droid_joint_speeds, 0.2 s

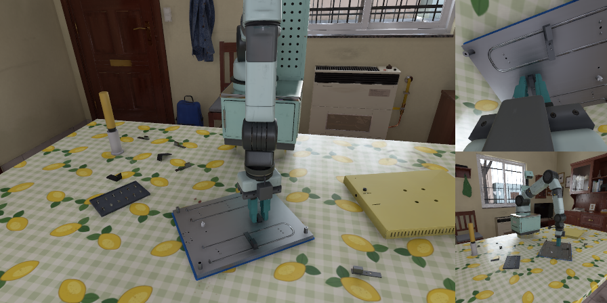R joints -13 55 -2 113 6 12 -24, 415 58 789, 0 0 -100, 50 -86 0, 20. Camera 1001 154 1282, -85 -25 -46, -26 96 -4

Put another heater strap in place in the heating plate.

[0.00, 0.00, 0.00, 0.00, 0.00, 0.00, 0.00, 0.99]
